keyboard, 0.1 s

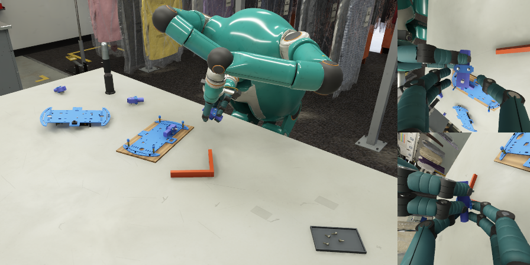R 61 527 1089, -28 41 -87, -41 76 50, 11, tips 0 -13 144, 12 19 146, -12 13 146. L 30 506 1082, -12 86 49, -28 45 -85, 48, tips 0 33 146, 12 -32 147, -12 -32 147. Base. Camera 651, 0 48 88, 100 0 0

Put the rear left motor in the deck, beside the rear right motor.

R> a4 w2 i1 e1 l2 x11 L> d2 r11 s6
